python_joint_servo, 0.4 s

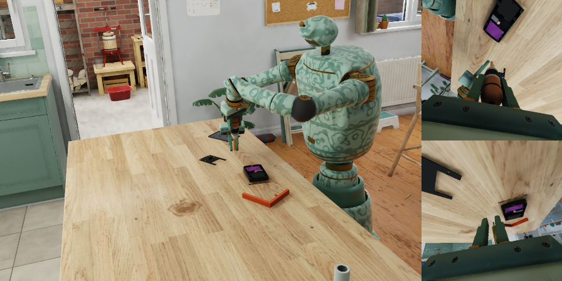R joints 73 44 -78 106 97 -56 -5, 510 -69 847, 17 64 -75, -96 26 0, 15. L joints 98 21 -77 83 133 -100 17, 531 8 986, -11 -40 -91, 96 21 -21, 35. Torso joints 258. Base. Camera 1096 1550 1566, -26 -89 -37, -95 31 -6
right.servo_j([1.272, 0.768, -1.360, 1.851, 1.684, -0.973, -0.085])
right.gripper.move(0.015)
left.servo_j([1.704, 0.362, -1.347, 1.445, 2.321, -1.747, 0.302])
left.gripper.move(0.035)
torso.move(0.258)
base.move(0.000, 0.000, 0.000)

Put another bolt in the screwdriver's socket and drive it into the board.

right.servo_j([1.272, 0.770, -1.361, 1.854, 1.682, -0.973, -0.082])
left.servo_j([1.714, 0.367, -1.344, 1.445, 2.336, -1.756, 0.306])
left.gripper.move(0.000)
